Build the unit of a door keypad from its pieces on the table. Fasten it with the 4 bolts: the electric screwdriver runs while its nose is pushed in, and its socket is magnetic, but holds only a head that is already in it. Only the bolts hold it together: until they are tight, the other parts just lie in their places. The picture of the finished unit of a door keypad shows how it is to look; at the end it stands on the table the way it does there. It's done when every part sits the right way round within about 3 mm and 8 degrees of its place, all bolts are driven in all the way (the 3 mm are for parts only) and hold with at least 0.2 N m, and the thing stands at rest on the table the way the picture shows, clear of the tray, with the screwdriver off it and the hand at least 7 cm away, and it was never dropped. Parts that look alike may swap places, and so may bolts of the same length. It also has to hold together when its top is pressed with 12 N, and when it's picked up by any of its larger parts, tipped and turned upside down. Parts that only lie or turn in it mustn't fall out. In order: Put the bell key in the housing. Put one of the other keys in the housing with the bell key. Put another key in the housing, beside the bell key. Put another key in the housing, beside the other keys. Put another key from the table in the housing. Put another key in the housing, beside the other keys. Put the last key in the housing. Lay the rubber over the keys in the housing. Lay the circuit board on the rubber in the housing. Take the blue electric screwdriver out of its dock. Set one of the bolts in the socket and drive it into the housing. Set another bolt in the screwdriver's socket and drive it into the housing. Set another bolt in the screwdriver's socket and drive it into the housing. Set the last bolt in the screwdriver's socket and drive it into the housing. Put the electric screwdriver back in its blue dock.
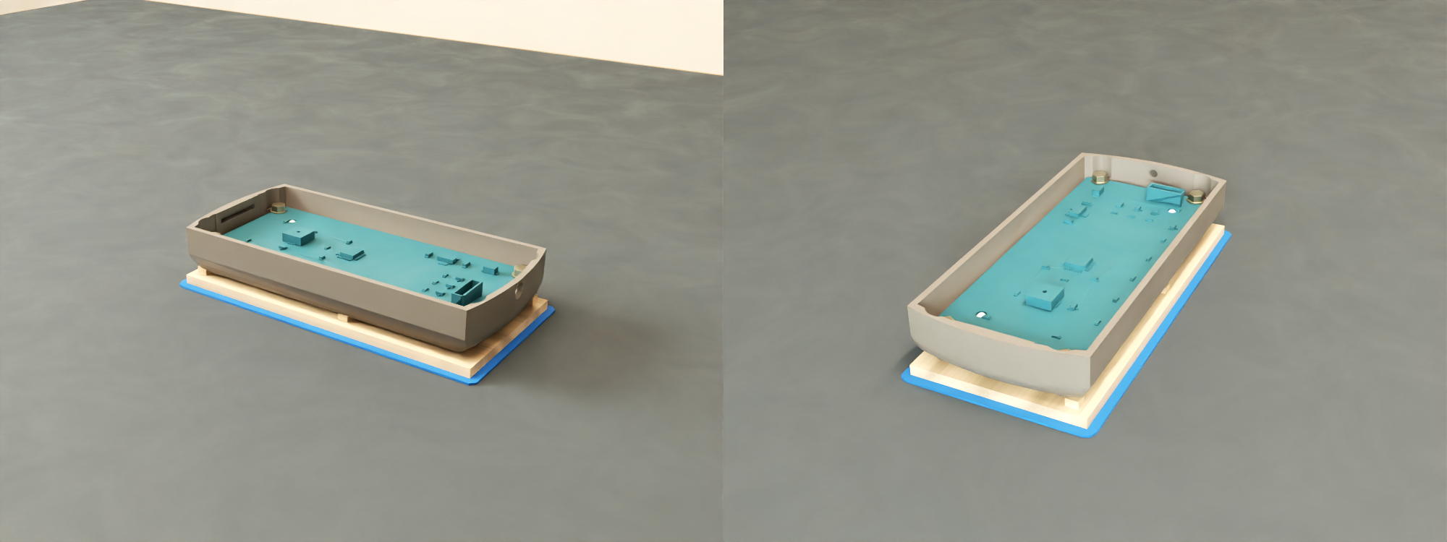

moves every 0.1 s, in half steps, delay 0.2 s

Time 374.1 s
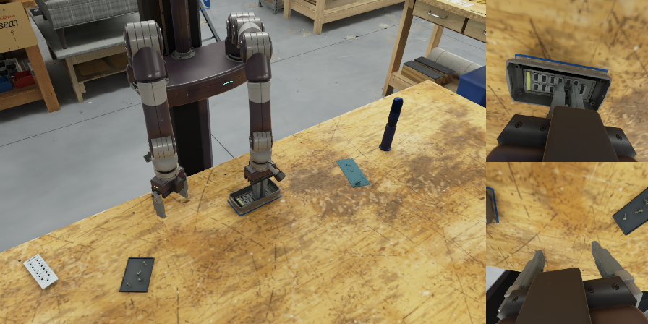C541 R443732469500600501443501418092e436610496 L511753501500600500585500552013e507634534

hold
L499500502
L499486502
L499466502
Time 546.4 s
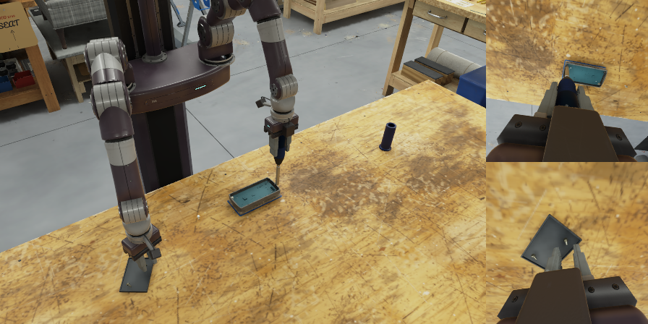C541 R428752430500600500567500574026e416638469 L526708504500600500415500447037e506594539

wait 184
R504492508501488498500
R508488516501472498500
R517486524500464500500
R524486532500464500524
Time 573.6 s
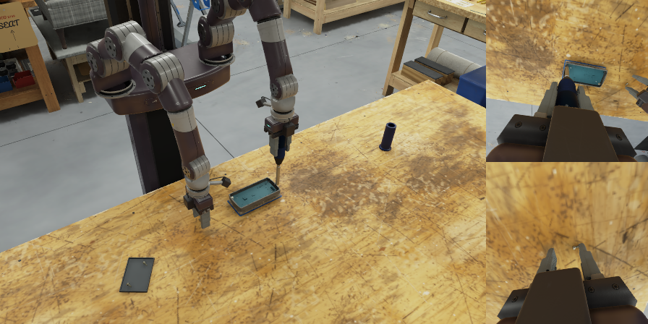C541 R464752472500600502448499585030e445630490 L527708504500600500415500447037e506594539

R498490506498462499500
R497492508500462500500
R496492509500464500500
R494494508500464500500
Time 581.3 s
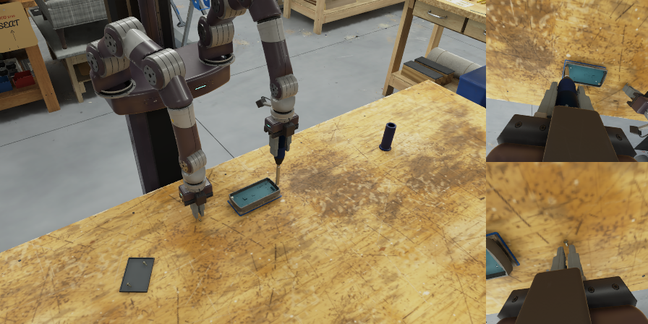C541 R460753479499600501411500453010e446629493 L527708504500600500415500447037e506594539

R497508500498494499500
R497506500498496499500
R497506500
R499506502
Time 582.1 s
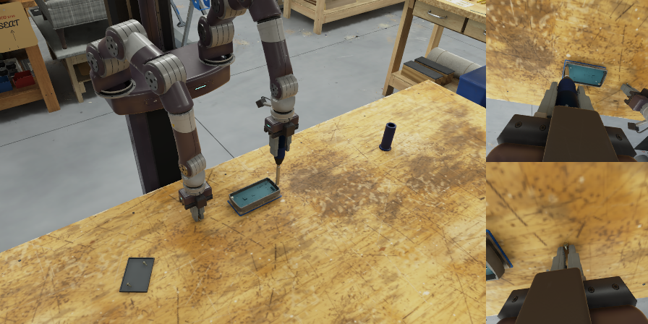C541 R460757479499600500415500448010e446632492 L527708504500600500415500447037e506594539

hold
hold
hold
hold
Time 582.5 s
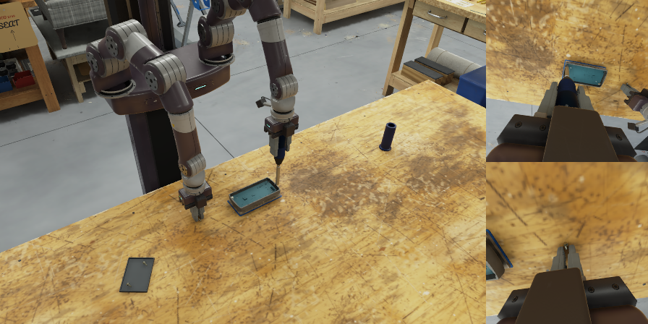C541 R460757479500600500415500448010e446632492 L527708504500600500415500447037e506594539

hold
R499498502500500500490
hold
hold
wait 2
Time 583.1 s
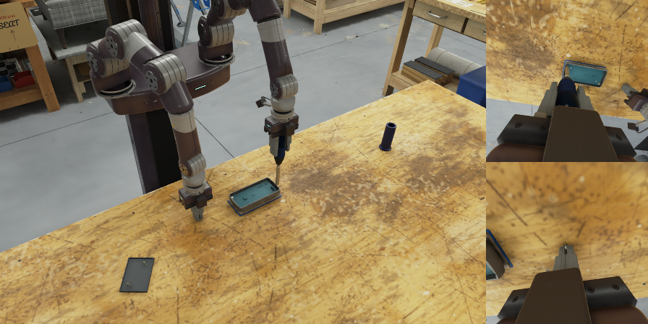C541 R460757479499600500415500448003e446632492 L527708504500600500415500447037e506594539

hold
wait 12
Re507498490
R498494499 L494494501e498500499
R496478495498498499500 L482484494
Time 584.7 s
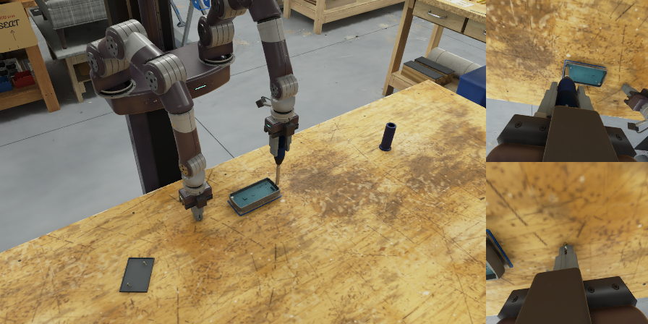C541 R460757479499600500415500448003e446632492 L527708504500600500415500447037e506594539

R489460492497496498500e492464494 L464474489
R482452470490490490500 L441458480e461478499
R471462447482484484500e466464468 L419458472
R469466441480480480500 L408458471e442484502
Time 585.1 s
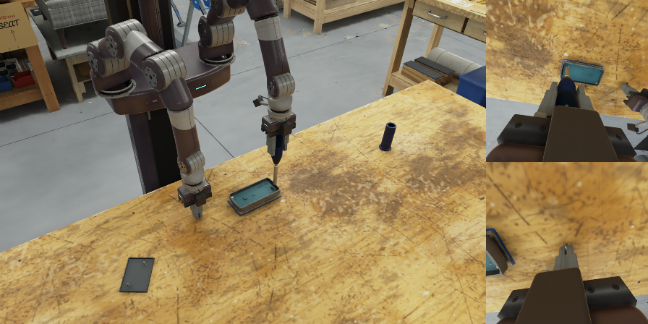C541 R459752478500600499415500447003e446627491 L523705503500600500415500447037e503591539

R475462443479480478500 L406456467
R486468465486478475500 L403462470
R498466489494476474500 L407458468
R503472510501476471500 L407462468
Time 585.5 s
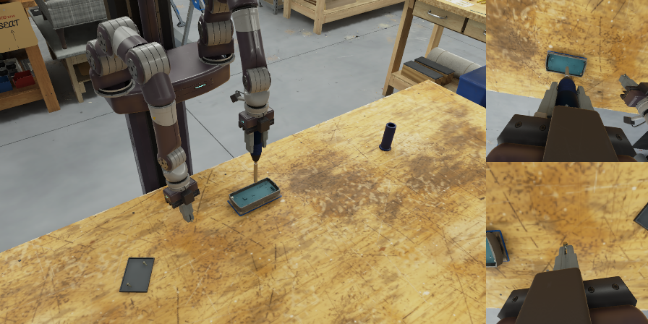C541 R454745466515598487424503436003e437620485 L505698496501600500415501447037e491587539

R504474518503476472500 L408462466
R505476523504474471500 L406460467
R506478529502474470500 L408462471
R506480533502474470500 L411462470
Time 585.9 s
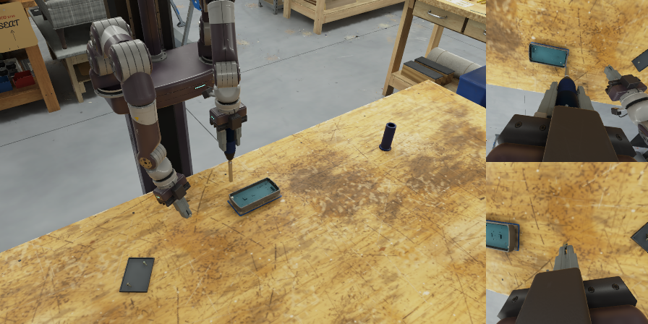C541 R454738466537592489438516423003e428616480 L485690489501600500415501447037e480584539

R504480535499476470500 L418464471
R504480535498476469500 L435472473
R503480537498478469500 L455480480
R504482535496480468500 L477488491
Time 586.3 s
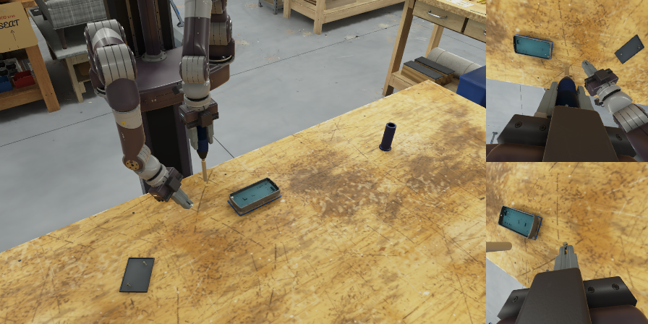C541 R455734472557582499459528413003e420617476 L466682482501600500415501447037e470585538

R503482534493480468500
R502482528490484466500
R499482526488486465500
R496482519486490465500
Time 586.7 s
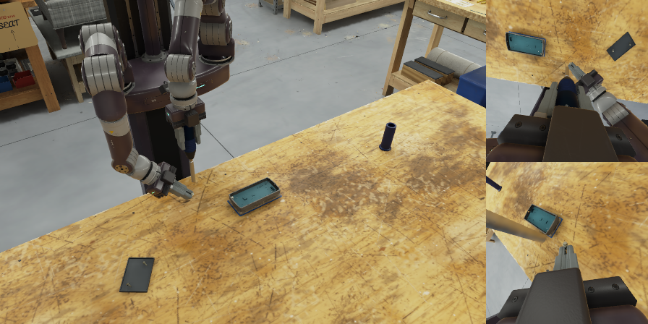C541 R456730479574567507480532407003e413622472 L460680479500600500415500447037e467586537

R494484515484494467500
R494486508482498467500
R492486504479500468500
R491488499478504469500
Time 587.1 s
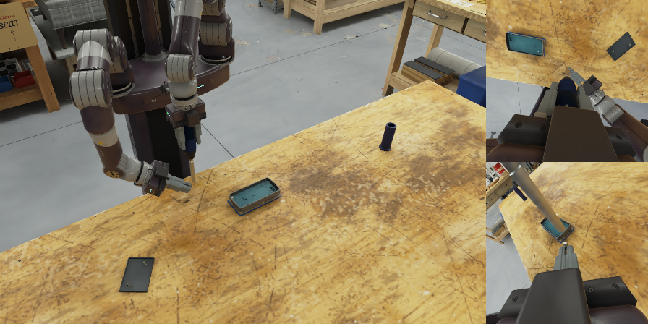C541 R455727483586550508493527404003e404631470 L460680479500600500415500447037e468586537

R490490493477510471500
R494490488475514473500
R498492489476516478500
R514498490485510487500
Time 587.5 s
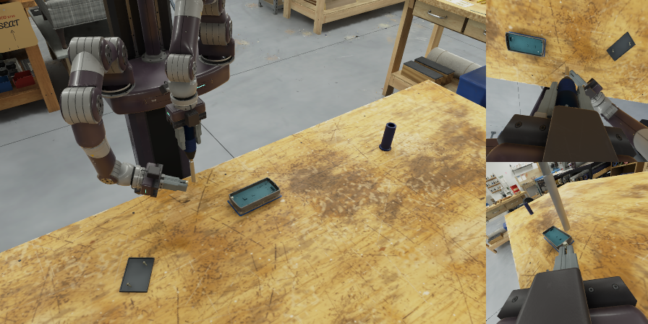C541 R453724482597526499496510401003e397642469 L460680479500600500415500447037e468586537

R527502493
R521500498
R507498500
hold
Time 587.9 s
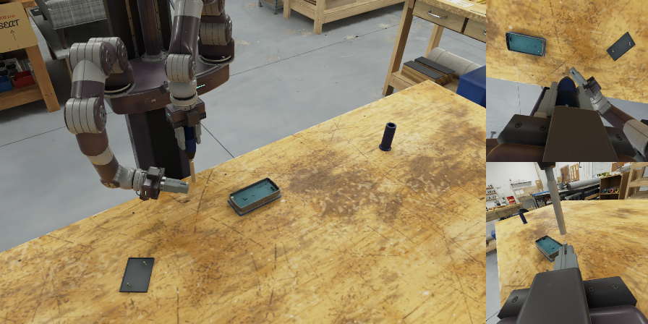C541 R456724479598515490490500401003e399648470 L460680479500600500415500447037e468586537

hold
hold
hold
hold
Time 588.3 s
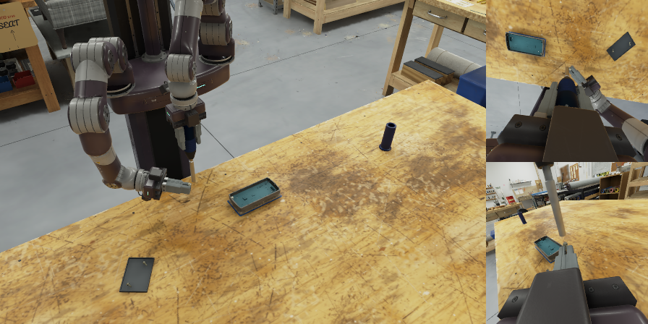C541 R457724479598515490490500401003e400648470 L460680479500600500415500447037e467586537

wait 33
R502498504
R508496503
R515494503
R516492504
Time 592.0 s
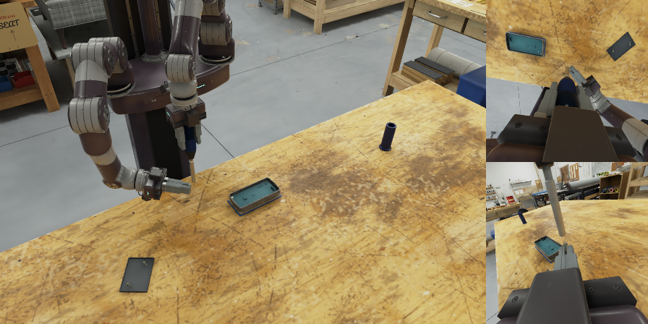C541 R457724479598515490490500401003e400648470 L460680479500600500415500447037e468586537

R512492504
R505494503
hold
R500498503
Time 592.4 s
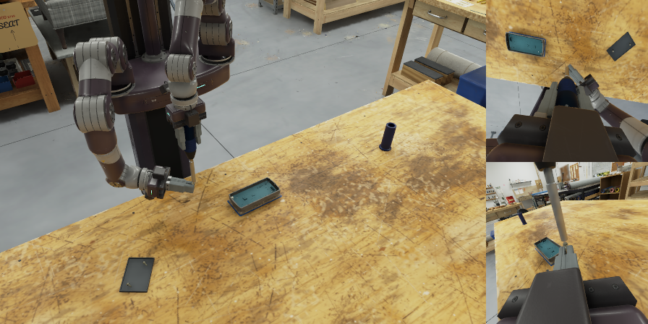C541 R460722479598515490490500401003e403647470 L460680479500600500415500447037e468586537

hold
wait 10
R500496503
R500492503
R500488503
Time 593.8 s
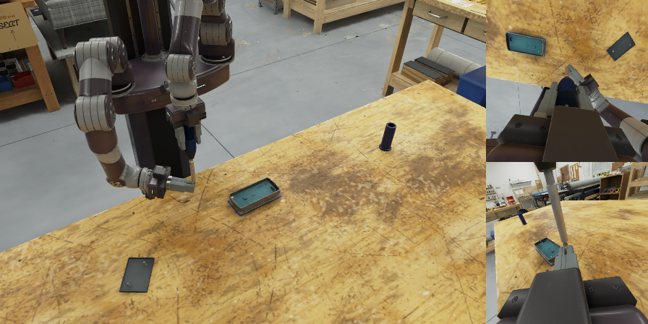C541 R460722479598515490490500401003e404647470 L460680479500600500415500447037e468586537

R502488501
R500486503
R500484503
R500484503
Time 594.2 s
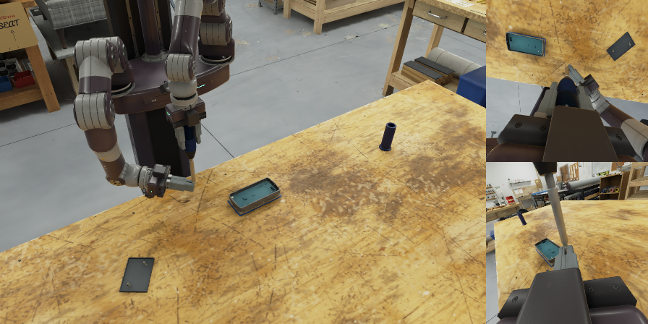C541 R460721479598515490489500401003e404645470 L460680479500600500415500447037e468585537

R500484503
hold
hold
R500496503
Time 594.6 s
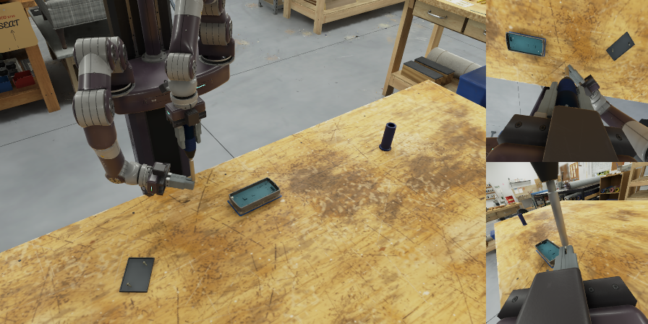C541 R460719479598516490490500401002e404643470 L460679479500600500415500447037e468585538

R500504503
R500506503
hold
hold
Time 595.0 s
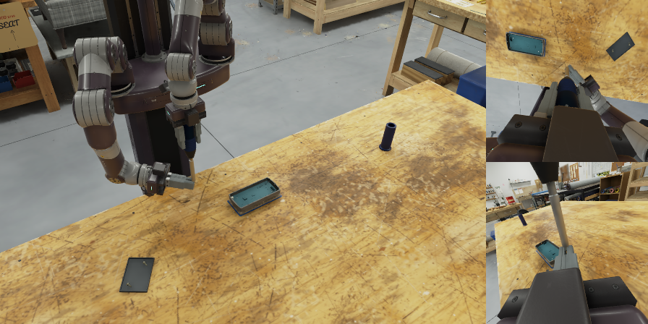C541 R460719479598515490490500401003e404644470 L460679479500600500415500447037e468585537

hold
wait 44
R500498503500500500514
R500498503500500500513
hold
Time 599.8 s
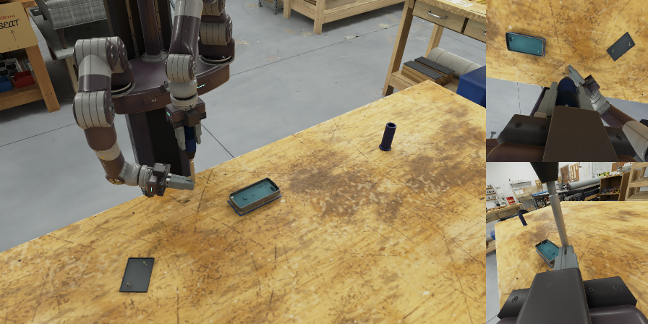C541 R460720479598515490490500401003e404644470 L460680479500600500415500447037e468586537

hold
R492498501
R473494500502500501500
R467494498510500503500
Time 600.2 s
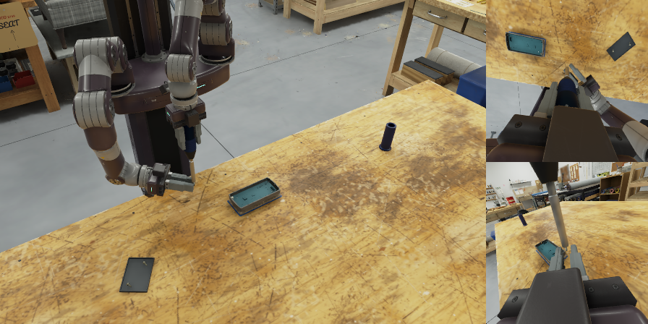C541 R460720479598515490490500401016e404644470 L460680479500600500415500447037e468586537

R478498496523500506500
R492502497532500511500
R497502498534502514500
R495502497534504514510 L513498507
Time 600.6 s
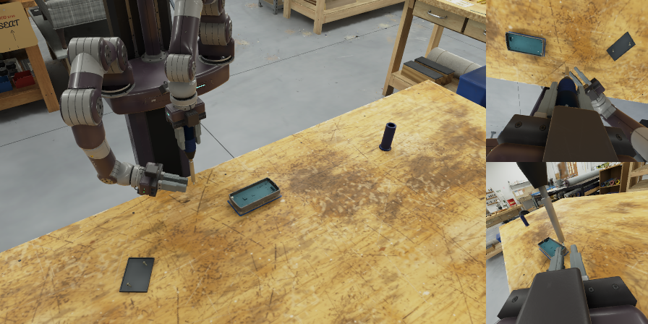C541 R454719478598519491489511401016e397642469 L460680479500600500415500447037e468586537

R495502494534506514500 L530500514
R494504491534508514500 L553506523
R495504487534510514500 L576516532
R496504482533512516500 L589526534
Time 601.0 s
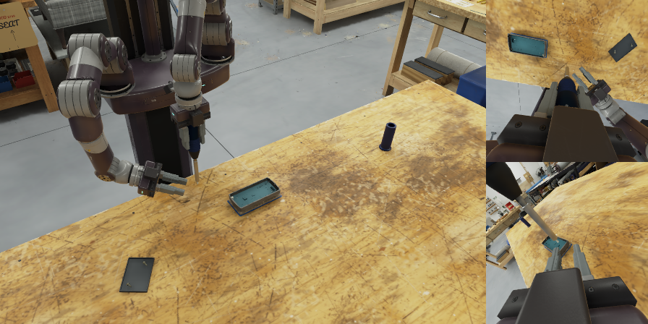C541 R453720476595531494483535408026e397635469 L464681480500600500415500447037e469585538

R496504482531514515500 L592528536
R494504481530516514500 L592528536
R491504479530518514500 L594528538
R490504476528520515500 L595530539
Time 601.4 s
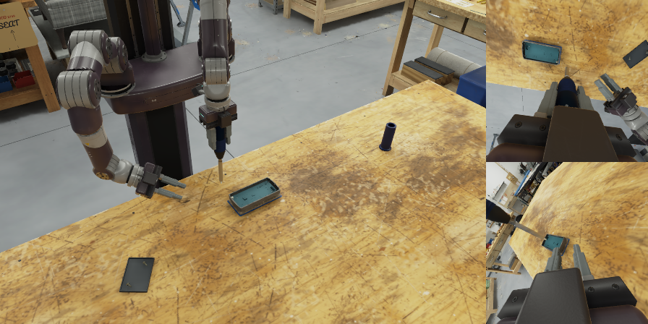C541 R452721473591541495472552419026e399629469 L480686486500600500415499447037e478584540

R490506476527520514500 L595532539
R490506476528522513500 L595534539
R489504475526524511500 L594534538
R487504473523526512500 L589536537
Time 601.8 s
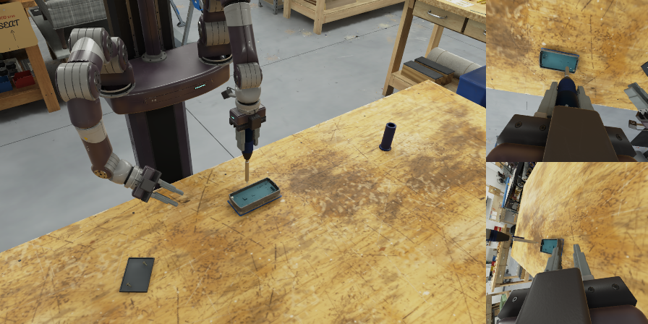C541 R449723467584553492453565440026e400624469 L503695495500600499415499447037e489586540

R489506475523526512500 L584536533
R487506473523526512500 L572536527
R485506472522526511500 L550532519
R484506471522528511500 L528522513
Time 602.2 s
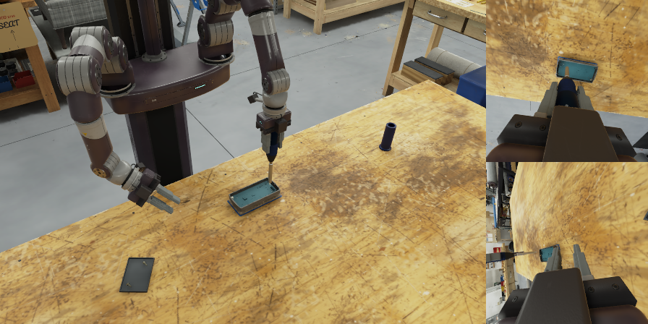C541 R447725461577562487438570464026e401620469 L522703502500600500415500447037e501590540

R484504471521530508500 L510508507
R482504470519532508500
R482504470519532508500
R482504470519532508500
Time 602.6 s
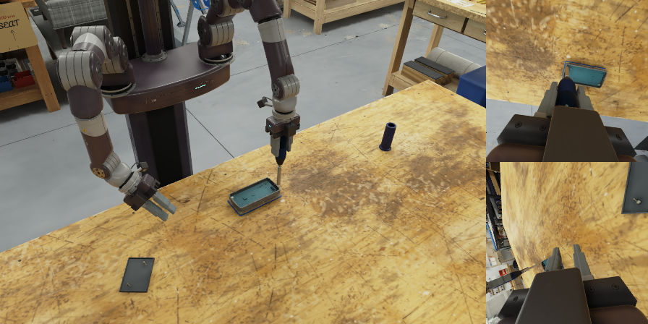C541 R444726454569570482428569490026e402617470 L528708504500600500415500447037e506594540

R482504470517532507500
R483506473515532506500
R483506473515534506500
R480504473515534506500
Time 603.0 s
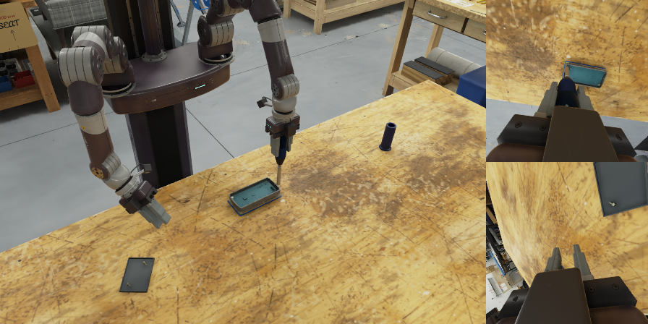C541 R440728447560576477425564517026e403615470 L527708504500600500415500447037e506594540

R479504475514534505500
R477504476514534505500
R478506482514536505500
R475506487511536505500
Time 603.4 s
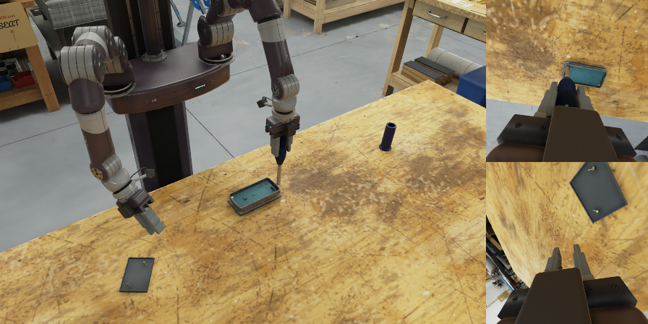C541 R436729441551581472431558543026e404614470 L527708504500600500415500447037e506594540

R474506489511536505500
R473508493511536505500
R473508493509536504500
R472508495509536504500
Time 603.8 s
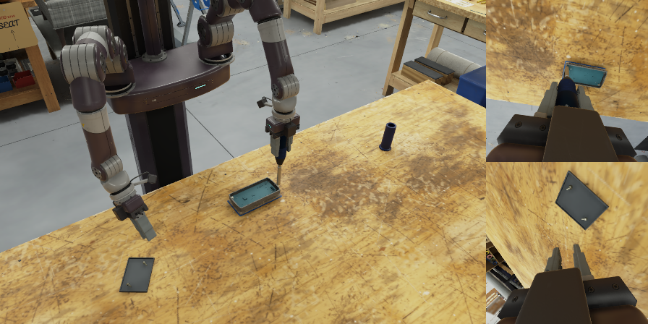C541 R430731438539586467444551565026e405613470 L527708504500600500415500447037e506594540

R471510496510536503500
R472510497510536503500
R474508499509536504500
R476506500511534505500
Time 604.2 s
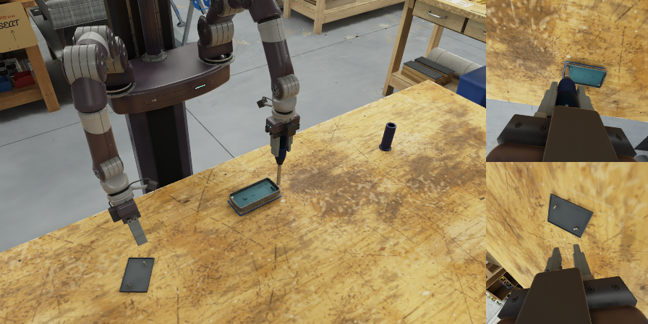C541 R424734436528589465463544582026e405614470 L527708504500600500415500447037e506594540

R476506503514534505500
R480506503515536503500
R484506501513536502500
R490510497515532506500
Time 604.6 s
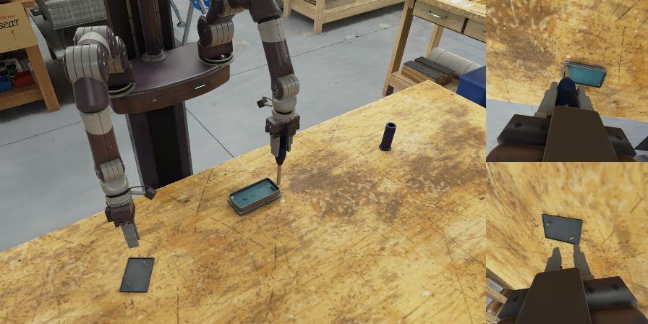C541 R419736436517593468485534593026e406614471 L527708504500600500415500447037e506594540

R500516493519524511500
R509518491520524510500e523530512
R512516494516528509500 Le503500495
R511510495513532507500e518530516
